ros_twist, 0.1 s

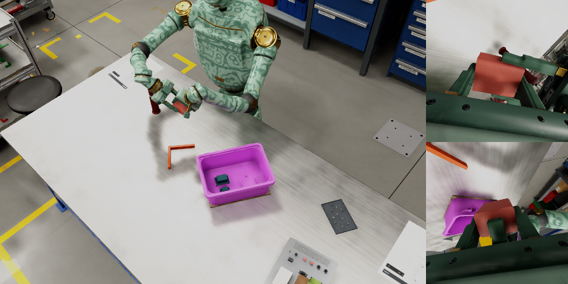R 524 22 242, -24 65 -72, -97 -10 23, 54. L 521 32 237, -11 -63 -77, 23 -77 60, 65. Base. Camera 1486 947 1521, -51 -39 -76, -56 83 -6

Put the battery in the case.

right_twist: {linear: {x: 0.000, y: 0.005, z: -0.001}, angular: {x: 0.00, y: 0.00, z: 0.00}}
right_gripper: {position: 0.069}
left_twist: {linear: {x: 0.000, y: 0.000, z: 0.000}, angular: {x: 0.00, y: 0.00, z: 0.00}}
left_gripper: {position: 0.055}
cmd_vel: {linear: {x: 0.000, y: 0.000}, angular: {z: 0.00}}
